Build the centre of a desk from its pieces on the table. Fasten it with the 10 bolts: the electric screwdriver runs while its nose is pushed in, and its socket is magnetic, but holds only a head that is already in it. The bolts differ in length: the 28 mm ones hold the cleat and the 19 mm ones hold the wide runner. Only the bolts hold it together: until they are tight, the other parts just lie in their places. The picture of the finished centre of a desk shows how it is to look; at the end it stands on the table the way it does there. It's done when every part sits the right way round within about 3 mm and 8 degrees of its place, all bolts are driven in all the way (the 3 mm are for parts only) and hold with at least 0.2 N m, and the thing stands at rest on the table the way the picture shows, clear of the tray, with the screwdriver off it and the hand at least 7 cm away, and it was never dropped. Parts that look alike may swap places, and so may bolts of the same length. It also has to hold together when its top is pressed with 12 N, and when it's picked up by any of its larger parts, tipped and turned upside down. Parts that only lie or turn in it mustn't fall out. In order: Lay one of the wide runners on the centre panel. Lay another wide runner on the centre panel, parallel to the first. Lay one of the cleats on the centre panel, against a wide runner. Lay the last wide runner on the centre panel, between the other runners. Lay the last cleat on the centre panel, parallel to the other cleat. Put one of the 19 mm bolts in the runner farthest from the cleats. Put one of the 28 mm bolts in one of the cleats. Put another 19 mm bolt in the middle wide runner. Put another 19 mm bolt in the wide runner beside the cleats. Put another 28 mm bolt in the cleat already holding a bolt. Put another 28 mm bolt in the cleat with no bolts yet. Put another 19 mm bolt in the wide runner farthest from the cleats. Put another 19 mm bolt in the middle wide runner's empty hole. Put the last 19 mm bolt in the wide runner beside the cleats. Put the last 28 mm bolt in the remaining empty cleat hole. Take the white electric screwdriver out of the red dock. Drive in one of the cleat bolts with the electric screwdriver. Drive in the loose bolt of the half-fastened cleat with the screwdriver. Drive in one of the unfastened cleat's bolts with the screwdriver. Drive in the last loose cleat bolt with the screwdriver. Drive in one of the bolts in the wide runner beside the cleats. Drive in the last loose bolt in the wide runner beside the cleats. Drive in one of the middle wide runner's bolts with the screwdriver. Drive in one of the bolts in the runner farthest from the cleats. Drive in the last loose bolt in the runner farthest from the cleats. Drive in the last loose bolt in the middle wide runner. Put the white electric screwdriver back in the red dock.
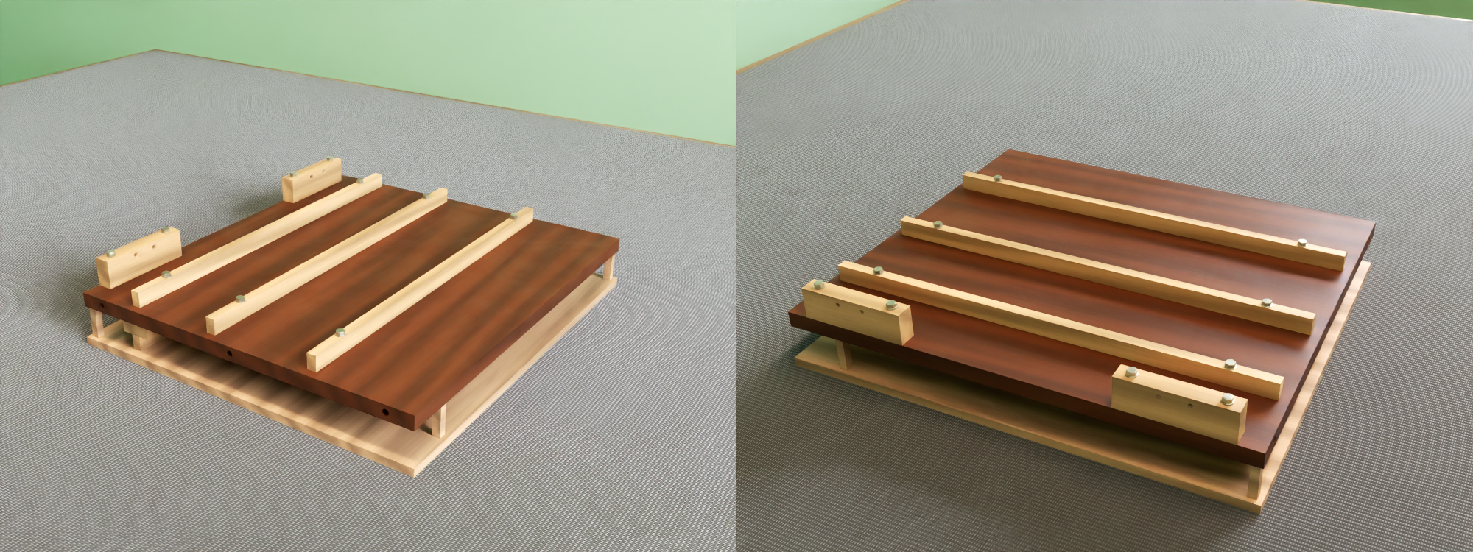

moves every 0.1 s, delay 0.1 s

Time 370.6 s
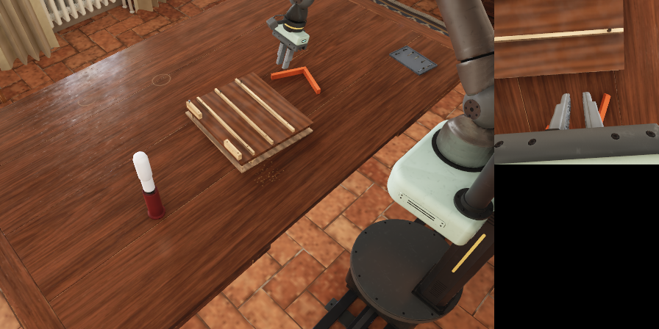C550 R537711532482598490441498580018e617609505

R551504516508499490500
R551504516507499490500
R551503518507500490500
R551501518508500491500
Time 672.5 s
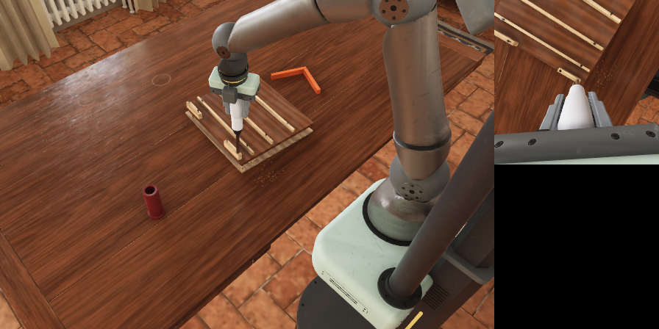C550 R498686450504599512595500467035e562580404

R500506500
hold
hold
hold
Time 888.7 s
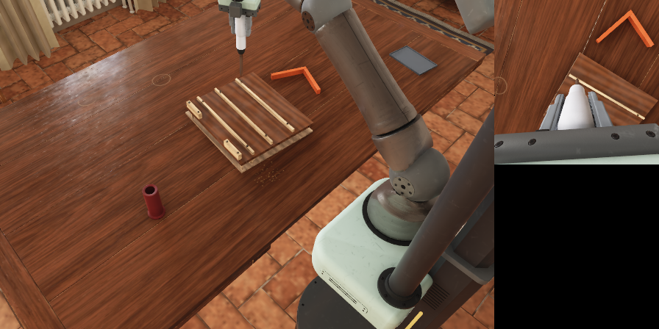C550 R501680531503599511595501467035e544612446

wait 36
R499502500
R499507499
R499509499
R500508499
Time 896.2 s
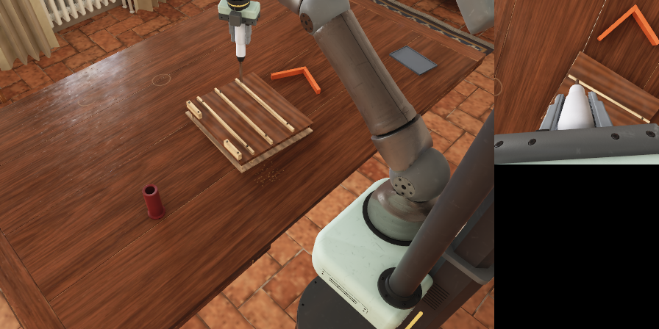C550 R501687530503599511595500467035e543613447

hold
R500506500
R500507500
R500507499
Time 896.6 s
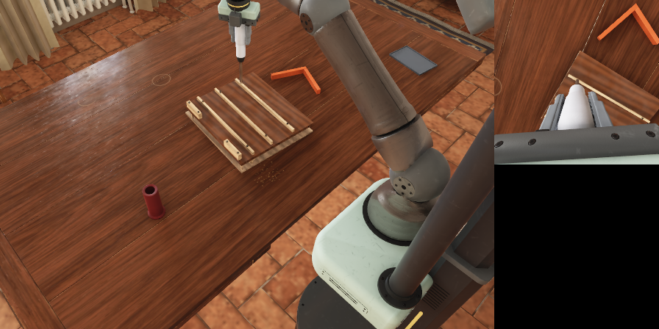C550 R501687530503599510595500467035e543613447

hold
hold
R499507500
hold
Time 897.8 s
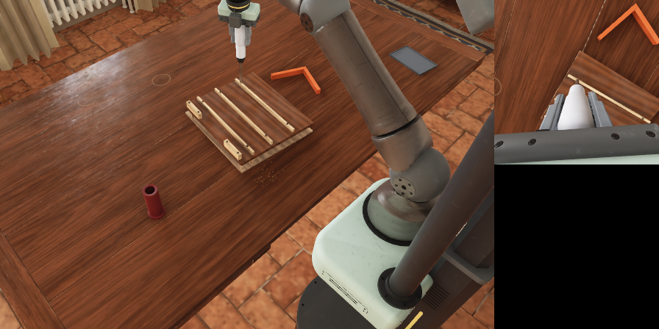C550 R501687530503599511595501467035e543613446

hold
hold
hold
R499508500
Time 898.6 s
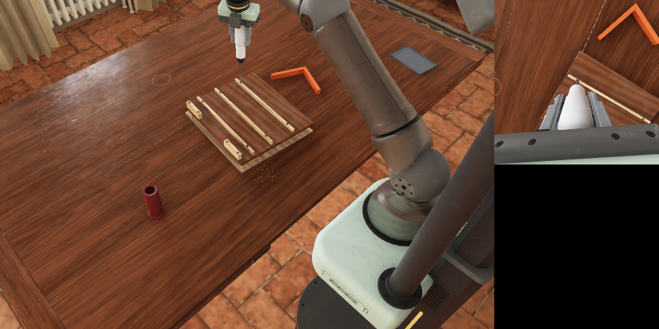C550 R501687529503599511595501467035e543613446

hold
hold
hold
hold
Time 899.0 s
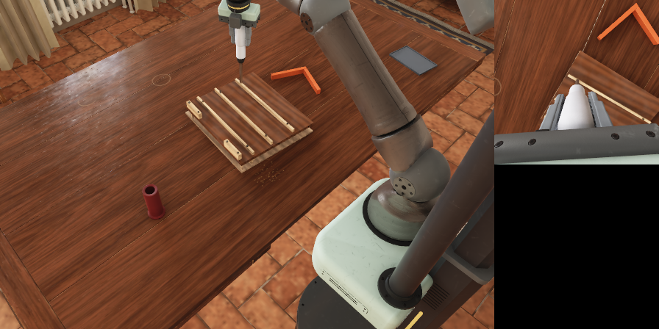C550 R501688529503599511595501467035e543613446

hold
hold
R500508500
hold
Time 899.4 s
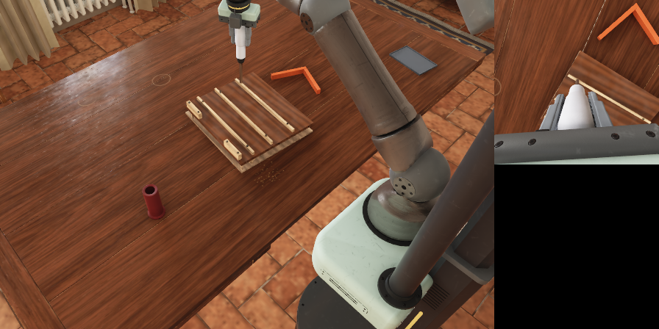C550 R501688529503599511595501467035e543613446

hold
R499509500
hold
hold
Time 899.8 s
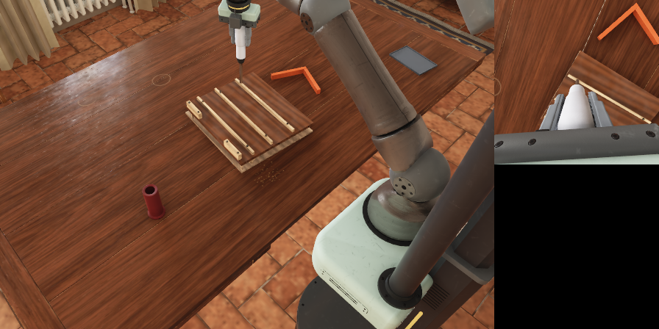C550 R501688529503599511595501467035e543613446

R500508500
hold
hold
hold
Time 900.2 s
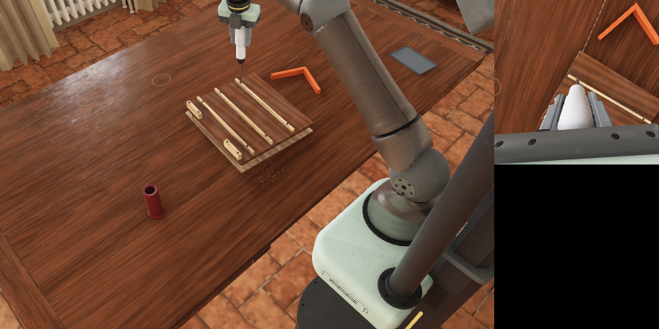C550 R501688529503599511595501467035e543613446

R499509500
hold
hold
R500508500
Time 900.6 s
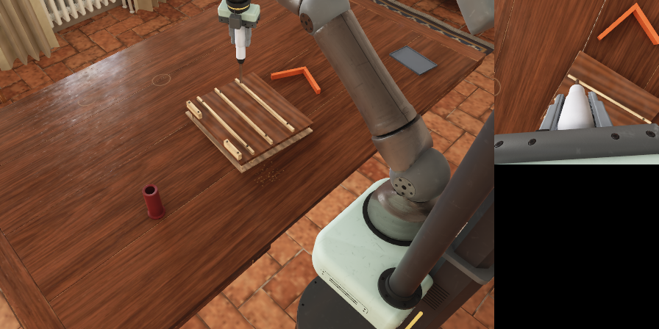C550 R501688529503599511595500467035e543613446

hold
hold
R500509500
hold
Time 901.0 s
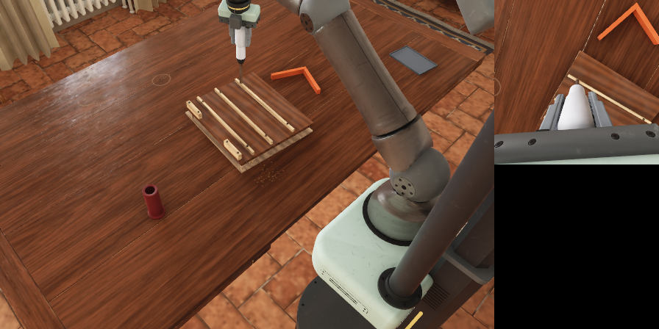C550 R501688529503599511595501467035e543613446

hold
hold
hold
hold
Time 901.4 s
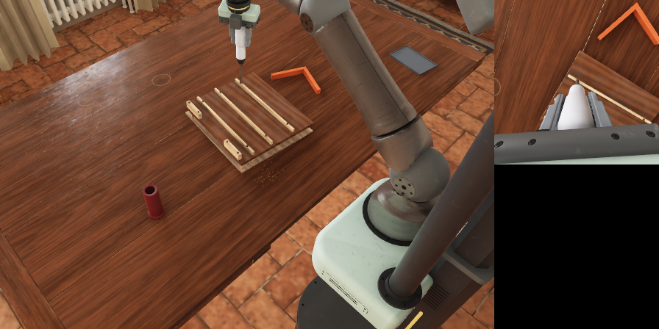C550 R501688529503599511595501467035e543613446

hold
hold
hold
hold
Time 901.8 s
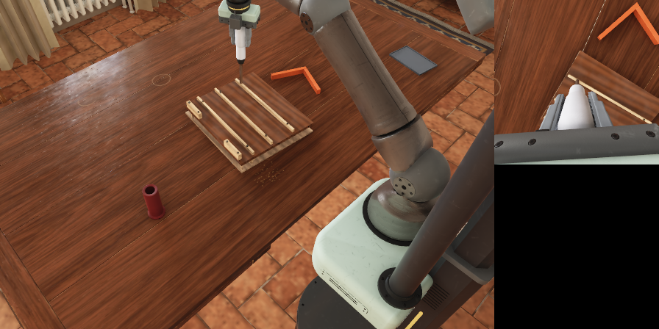C550 R501688529503599511595501467035e543613446

hold
hold
R500509500
hold
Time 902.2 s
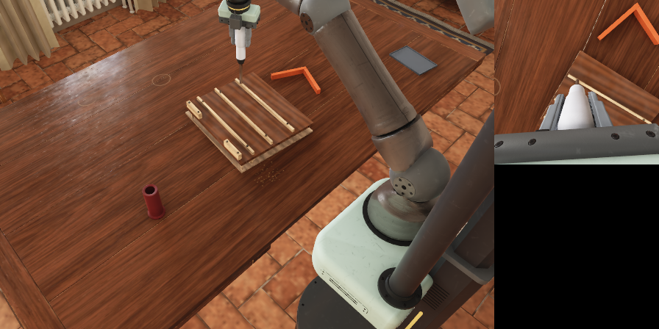C550 R501688529503599511595501468035e543613446

R499508500
hold
hold
hold
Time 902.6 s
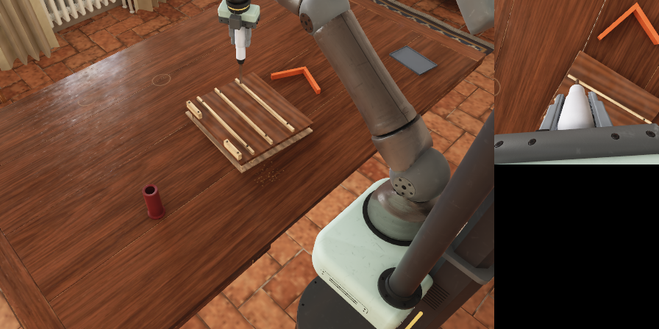C550 R501688529503599511595500467035e543613446

hold
hold
R500509500
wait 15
R500507500
R499504500
R499500500
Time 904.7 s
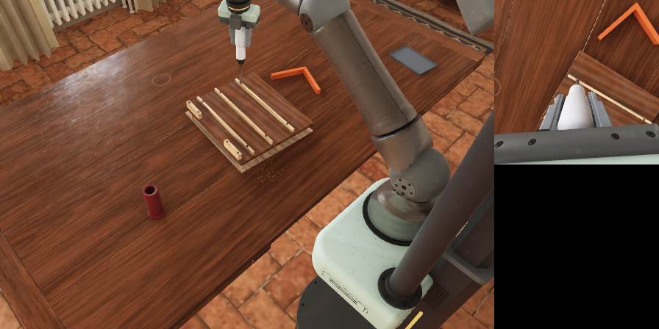C550 R501688529503599511595501467035e543613446

R499497499
R499495499
R499495499
R500494499
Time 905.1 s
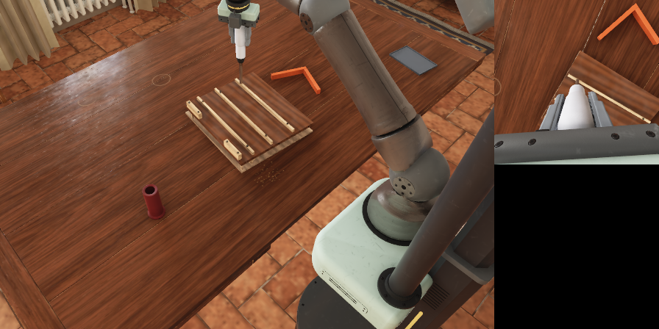C550 R501687529504599511595500467035e543613446

hold
R500499500
hold
hold
hold
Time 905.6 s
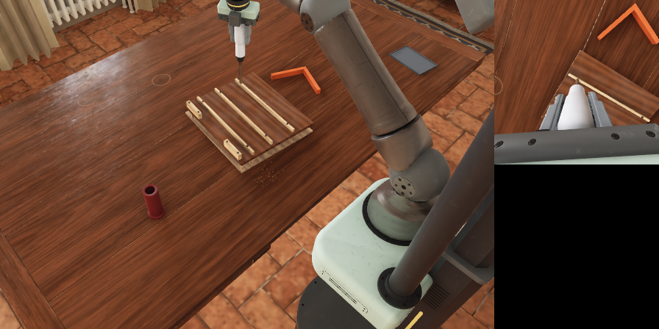C550 R501686529503599511595501467035e543612446

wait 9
R500496499
R498493498
R494490496
R489488492
R482488487
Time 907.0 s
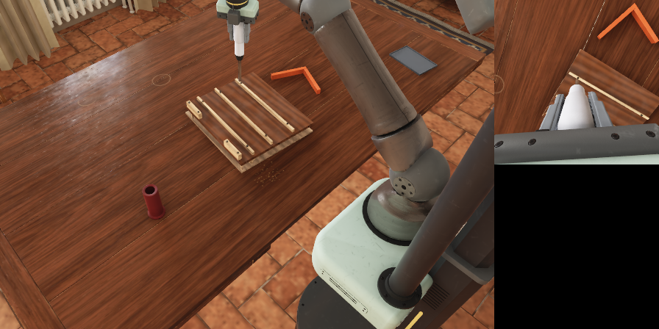C550 R499684528503599511595501467035e543612445

R478490484
R476494482
R478496483
R483498487
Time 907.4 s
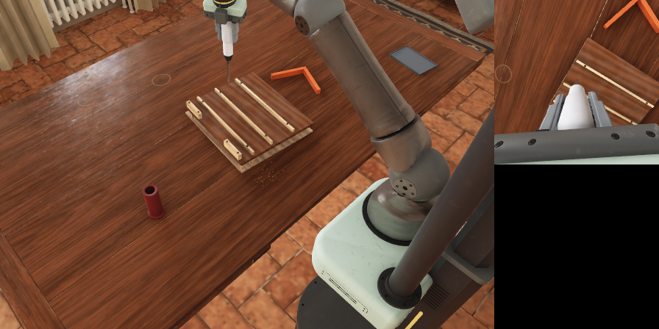C550 R490680522503599511595501467035e539611441

R489500492
R494500496
R497500498
hold
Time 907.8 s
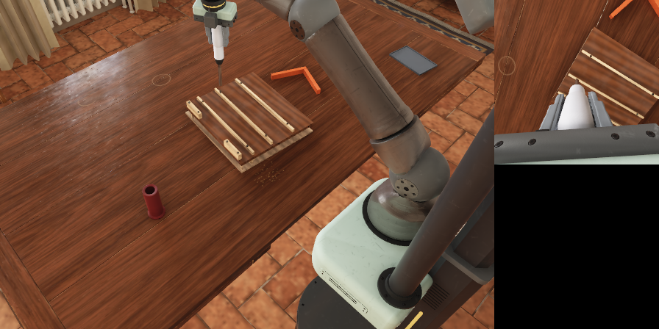C550 R485680518503599511595501467035e537612440

hold
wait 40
R500501500
R500505499
R500508499
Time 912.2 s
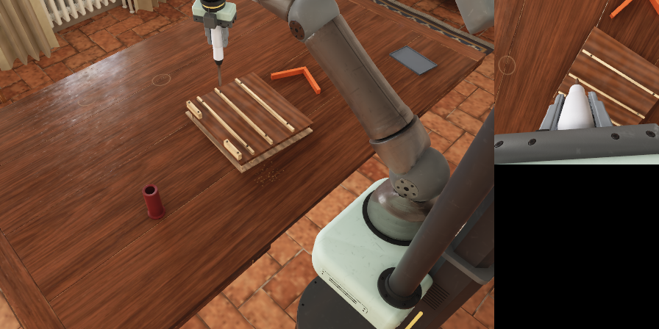C550 R484680518503599511595501467035e537612440

R500508500
R500506500
R500504500
R500502500
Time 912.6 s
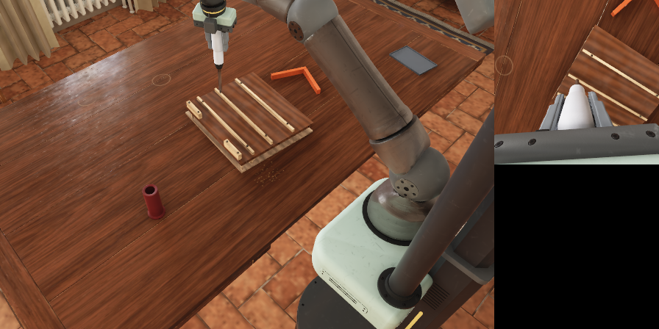C550 R484684518503599511595500467035e536613440

hold
hold
R500499500
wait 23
R500498499
hold
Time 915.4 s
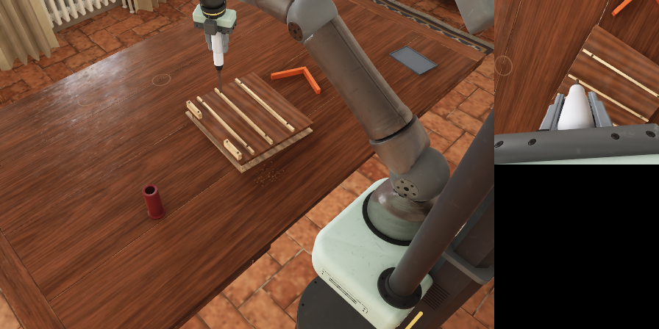C550 R484685518503599511595501467035e536613440

hold
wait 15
R500500500
R500503500
R500506500
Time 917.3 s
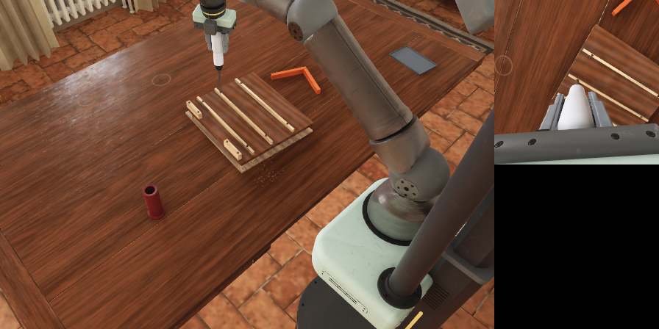C550 R484685518503599511595501467035e536613440

R500507499
R500508500
R500507500
hold
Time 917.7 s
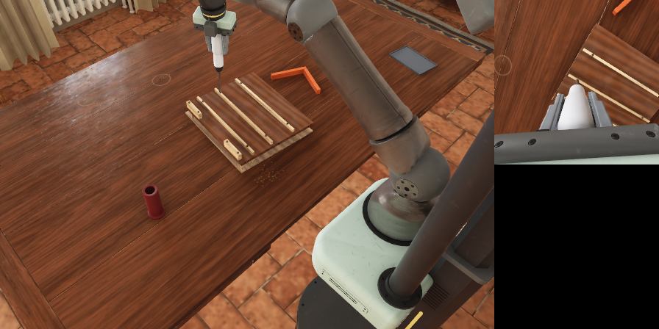C550 R484686517503599511595501468035e536613440

hold
R500506500
R500507500
hold
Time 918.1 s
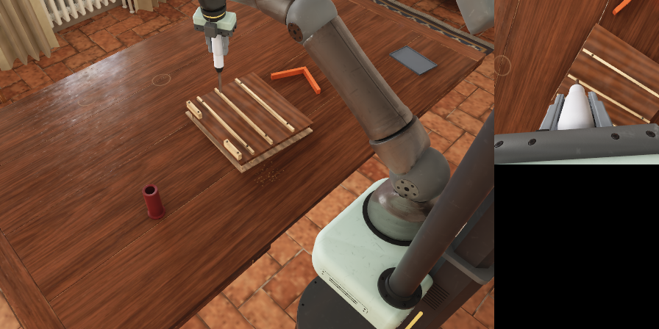C550 R484687517503599511595501467035e536613440

hold
R500507500
hold
hold
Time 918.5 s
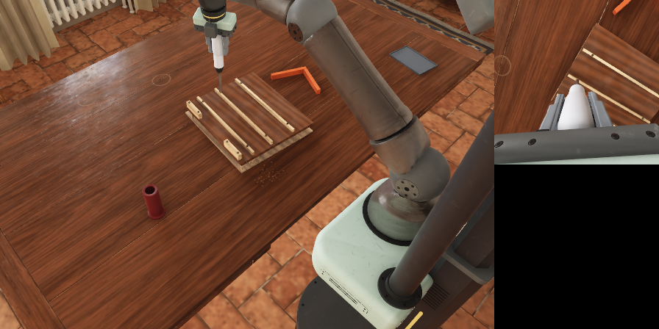C550 R484687517503599511595501467035e536613440

R500507500
hold
hold
R500507500
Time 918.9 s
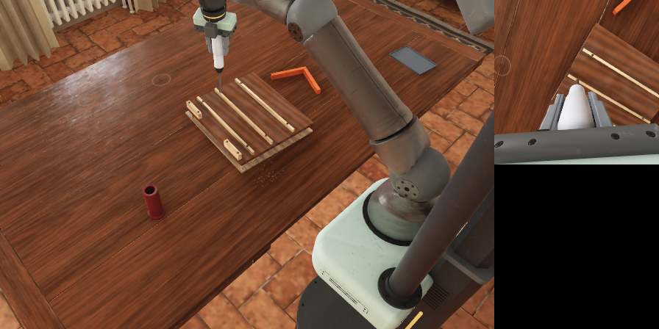C550 R484687517503599511595501467035e536613440

hold
hold
R500507500
hold
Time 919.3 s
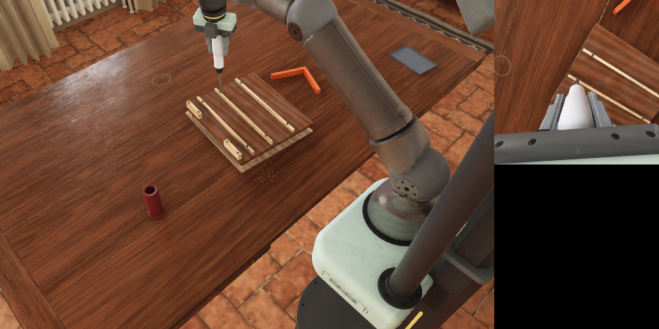C550 R484687517503599511595501467035e536613440

hold
R500507500
hold
hold
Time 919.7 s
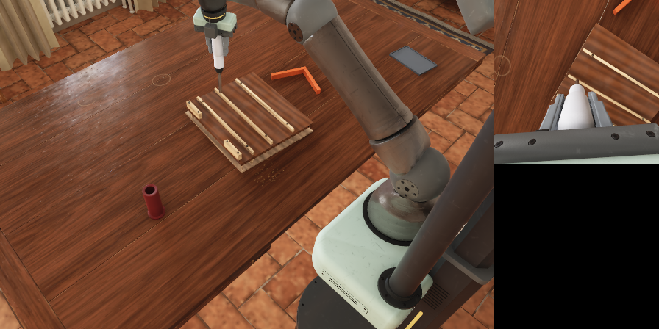C550 R484687517503599511595501467035e536613440

R500507500
hold
hold
hold
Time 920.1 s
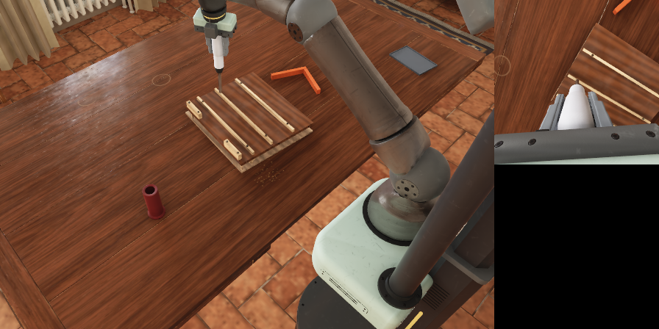C550 R484687517503599511595501467035e536613440

hold
hold
hold
hold
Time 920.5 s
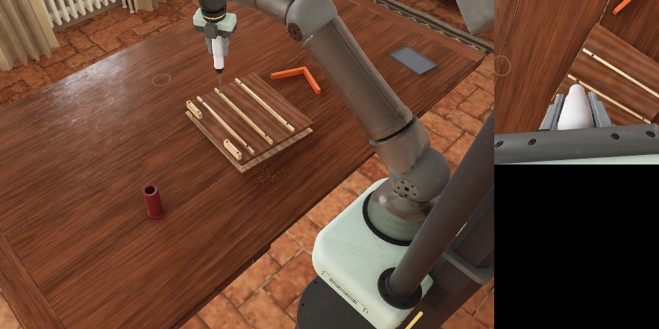C550 R484688517503599511595501467035e536613440

hold
hold
R500507500
hold
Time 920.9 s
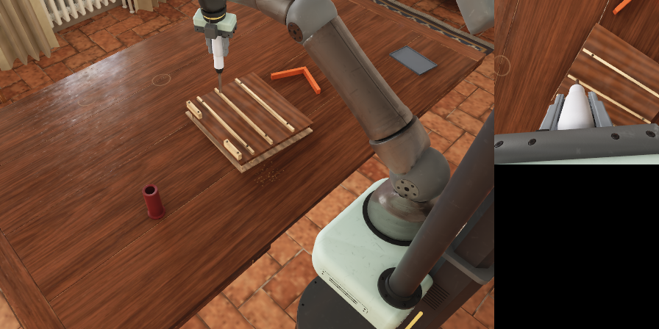C550 R484688517503599511595501467035e536613440

hold
hold
R500507500
hold
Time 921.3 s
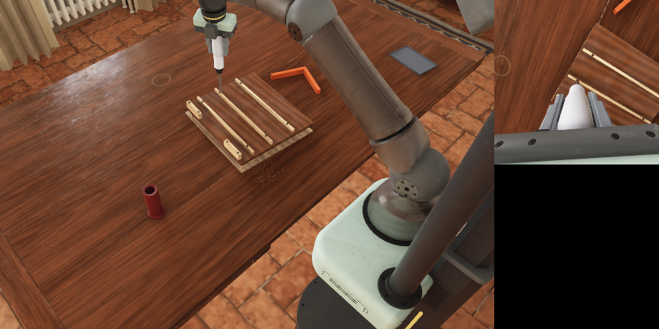C550 R484688517503599511595501467035e536613440

hold
R500507500
hold
hold
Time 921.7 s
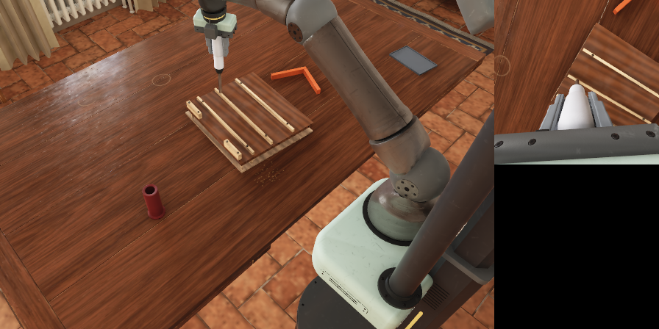C550 R484688517503599511595501467035e536613440

R500507500
hold
hold
R500507500
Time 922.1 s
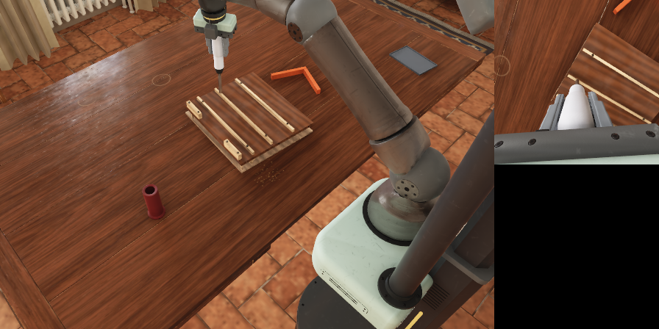C550 R484688517503599511595501467035e536613440

hold
R500507500
hold
R500508500
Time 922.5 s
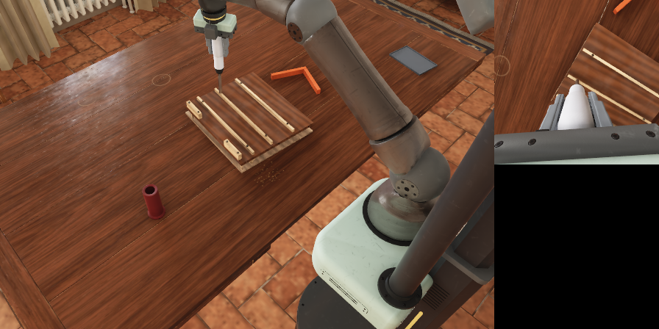C550 R484688517503599511595501467035e536613440

hold
R500507500
hold
hold
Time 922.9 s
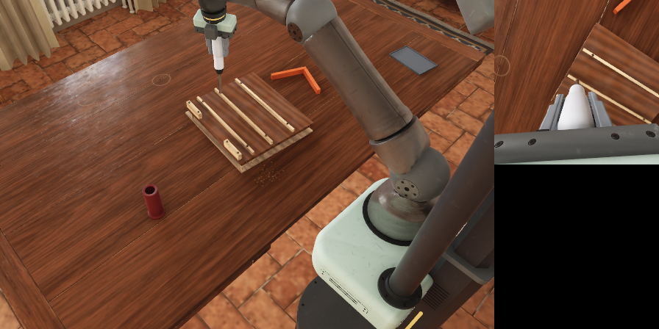C550 R484688517503599511595501467035e536613440

R500507500
hold
R500507500
hold
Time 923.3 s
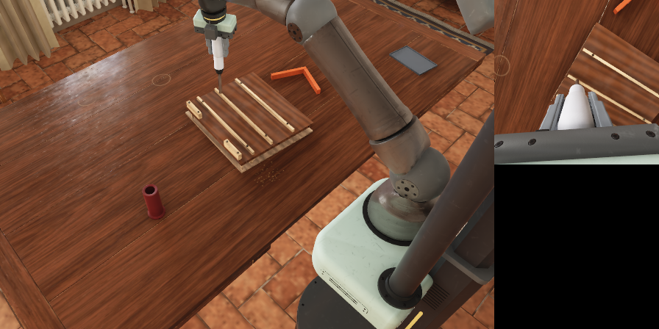C550 R484688517503599511595501468035e536614440

R500508500
hold
hold
R500507500
hold
hold
hold
R500508500
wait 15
R500506500
R501503500
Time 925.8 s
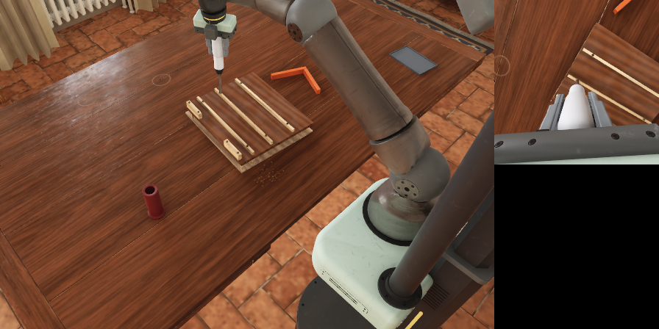C550 R484688517503599511595501467035e536613440

R501500500
R501497500
R500495500
R501495500
